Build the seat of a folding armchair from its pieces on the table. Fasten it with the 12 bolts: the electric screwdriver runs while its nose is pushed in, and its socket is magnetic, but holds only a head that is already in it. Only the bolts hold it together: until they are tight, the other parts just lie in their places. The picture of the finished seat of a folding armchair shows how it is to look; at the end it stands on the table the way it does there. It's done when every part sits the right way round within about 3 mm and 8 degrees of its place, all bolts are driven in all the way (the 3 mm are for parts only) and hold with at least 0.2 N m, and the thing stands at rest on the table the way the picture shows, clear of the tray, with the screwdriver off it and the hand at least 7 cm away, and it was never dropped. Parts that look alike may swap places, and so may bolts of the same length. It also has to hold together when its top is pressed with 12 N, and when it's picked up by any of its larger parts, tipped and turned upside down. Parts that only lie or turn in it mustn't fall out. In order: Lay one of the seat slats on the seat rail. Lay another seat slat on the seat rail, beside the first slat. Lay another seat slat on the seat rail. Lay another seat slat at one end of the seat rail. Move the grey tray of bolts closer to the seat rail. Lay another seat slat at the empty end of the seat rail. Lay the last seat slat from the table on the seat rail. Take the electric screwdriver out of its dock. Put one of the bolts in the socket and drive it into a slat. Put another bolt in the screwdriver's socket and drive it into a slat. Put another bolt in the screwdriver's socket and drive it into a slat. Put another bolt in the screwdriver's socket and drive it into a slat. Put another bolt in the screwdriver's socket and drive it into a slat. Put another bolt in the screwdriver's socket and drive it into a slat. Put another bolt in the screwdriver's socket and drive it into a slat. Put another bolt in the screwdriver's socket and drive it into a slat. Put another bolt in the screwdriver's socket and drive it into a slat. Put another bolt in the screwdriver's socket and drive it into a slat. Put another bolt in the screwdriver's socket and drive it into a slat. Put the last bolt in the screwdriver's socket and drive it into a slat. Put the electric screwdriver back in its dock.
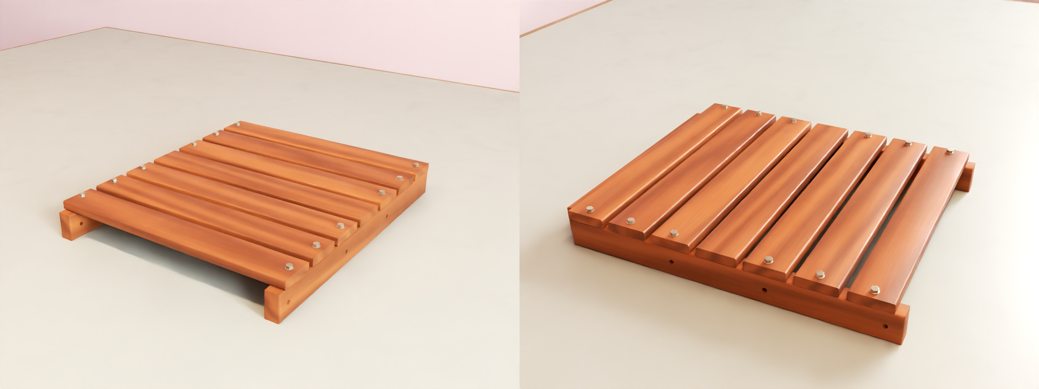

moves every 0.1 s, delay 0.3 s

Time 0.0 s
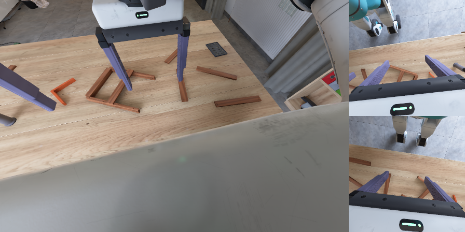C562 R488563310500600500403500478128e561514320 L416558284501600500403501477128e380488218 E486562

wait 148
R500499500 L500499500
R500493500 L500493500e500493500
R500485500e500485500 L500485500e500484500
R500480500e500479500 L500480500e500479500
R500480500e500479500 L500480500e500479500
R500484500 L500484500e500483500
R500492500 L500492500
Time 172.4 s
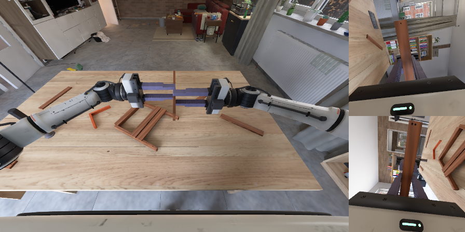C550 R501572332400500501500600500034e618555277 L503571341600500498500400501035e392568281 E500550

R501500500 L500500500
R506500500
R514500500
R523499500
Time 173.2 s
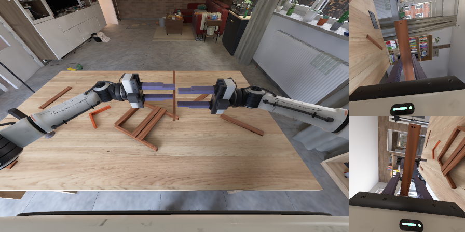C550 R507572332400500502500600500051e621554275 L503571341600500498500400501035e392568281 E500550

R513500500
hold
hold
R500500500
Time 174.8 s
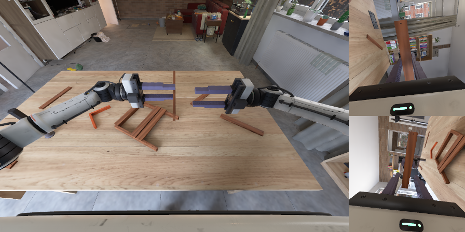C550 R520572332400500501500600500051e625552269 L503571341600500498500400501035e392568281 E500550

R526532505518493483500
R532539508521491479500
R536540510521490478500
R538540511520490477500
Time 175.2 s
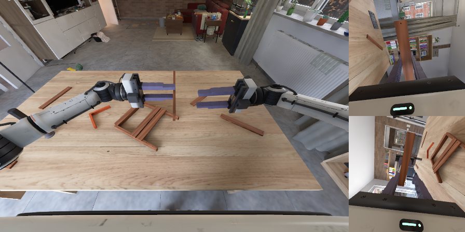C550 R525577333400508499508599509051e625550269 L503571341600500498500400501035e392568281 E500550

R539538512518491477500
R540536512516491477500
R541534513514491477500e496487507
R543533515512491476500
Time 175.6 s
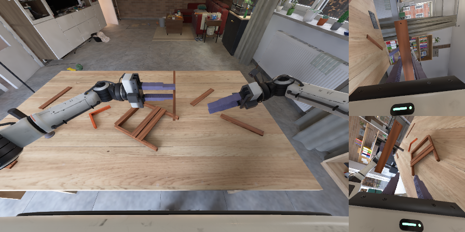C550 R541594337410542493535583542051e624547272 L503571341600500498500400501035e392567281 E500550

R545530516511492476500
R546528515509492477500
R547526515507493476500
R549523515506493476500
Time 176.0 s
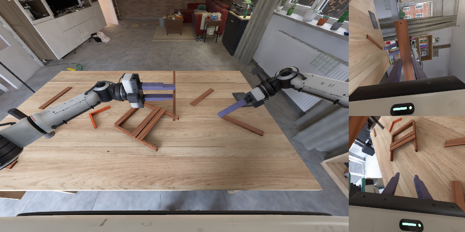C550 R557608342428569494551560562051e622542276 L503571341600500498500400501035e392568281 E500550

R550521514505493476500
R550519513504494477500
R548518513503495478500
R539514511503496482500e491496509
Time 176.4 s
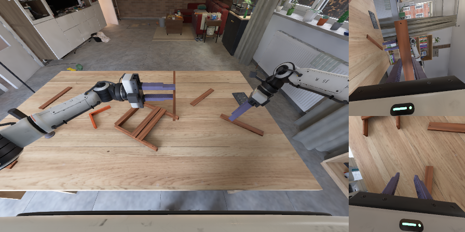C550 R581621350462592497559527576051e619540279 L503571341600500498500400501035e392568281 E500550

R526508508502497487500 Le499500501
R514505503501499493500e497498504
R504503501500500497500
R500498501
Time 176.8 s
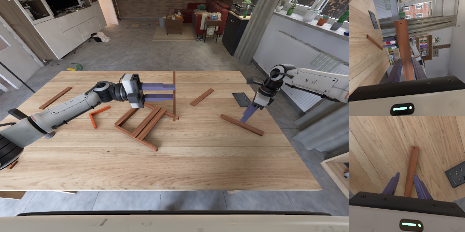C550 R602629355493600499558505581051e615540283 L503573341600500498500400501035e392568281 E500550

hold
hold
hold
hold
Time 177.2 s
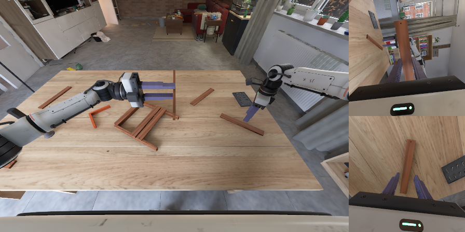C550 R605628356500600500557500582051e614537285 L503570341600500498500400501035e392567281 E500550

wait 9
R500500500500500500503
R499505500
R498512501500500500497
R498521501
R498527501
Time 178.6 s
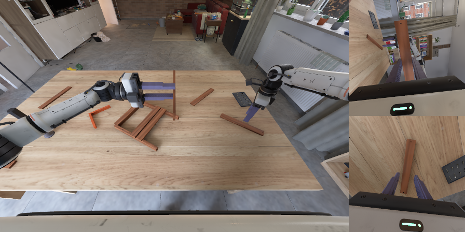C550 R605629356500600500557501582051e614537284 L503571341600500498500400501035e392567281 E500550

R498526501
R499520501
R500513500
R500509500
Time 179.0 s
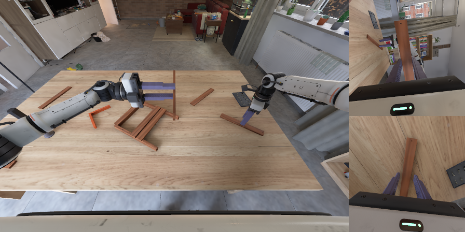C550 R605637356499600499557501582048e612542286 L503571341600500498500400501035e392567281 E500550

R500505501
R500503500
R500502499
R500502499
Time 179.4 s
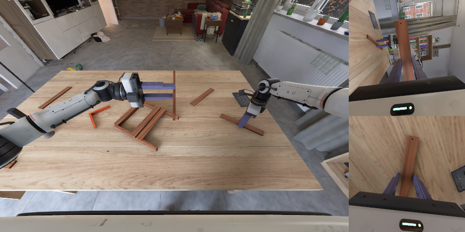C550 R604644356499600500557501582048e610546287 L503571341600500498500400501035e392567281 E500550

R500502500
hold
hold
R500500500500500500460
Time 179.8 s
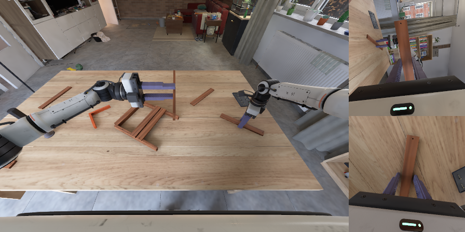C550 R604645356500600500557500582048e610546287 L503571341600500498500400501035e392567281 E500550

R500500500500500500460
R500500500500500500460
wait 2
R500500500500500500490
R500500500500500500490
R500500500500500500490
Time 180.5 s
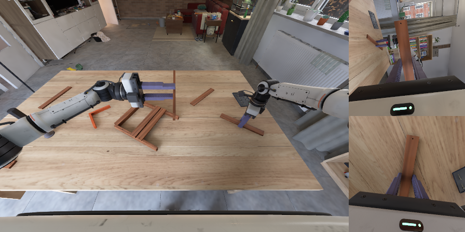C550 R604645356499600500557501582035e610547288 L503571341600500498500400501035e392567281 E500550

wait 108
R500499500 L500501499
R500493500 L501509496501504505500
R500485500 L502518492503508511500
R499476498 L503530487506513518500
R497470496 L502542483507518524500
R493466489 L498547485507519529500
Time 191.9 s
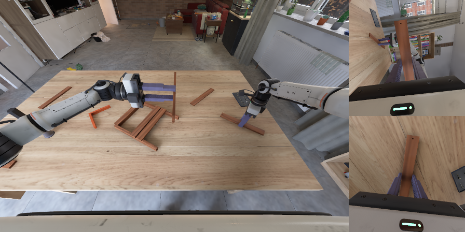C550 R604643356500600500557500582035e610546287 L504574340600505494505400499035e392566282 E500550

R489465482 L493548489508517531500
R485465476 L488546494510514532500
R483465474 L484544499511512533500
R482464474 L481540505511509533500e524469518
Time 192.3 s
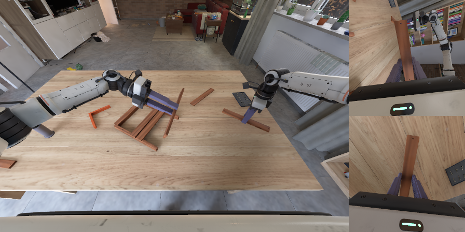C550 R602630353500600500557500582035e615538283 L504592333586543472539410483035e399558291 E500550

R482464475e511482484 L479536510513507533500
R483463475 L477531515515505533500e528474513
R484462475e508484485 L476526520517503532500
R485463474 L475523523518501531500
